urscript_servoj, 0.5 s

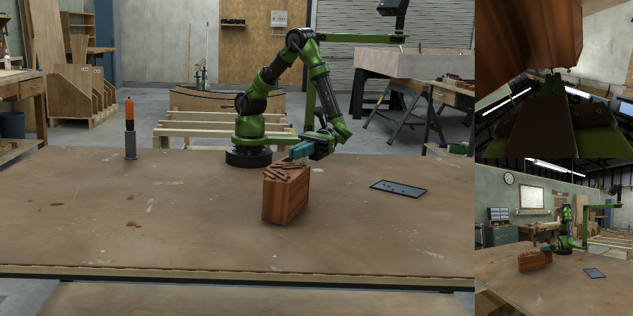R joints -42 39 5 116 -121 104 -59, 415 119 146, 71 -69 -13, 70 71 0, 6. Camera 1688 -30 473, -97 -1 -26, -1 100 3
servoj([-0.7265, 0.6761, 0.0917, 2.0184, -2.1123, 1.8189, -1.0215])
rq_move(239)

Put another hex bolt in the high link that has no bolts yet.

servoj([-0.7265, 0.6830, 0.0917, 2.0174, -2.1128, 1.8187, -1.0156])
rq_move(255)
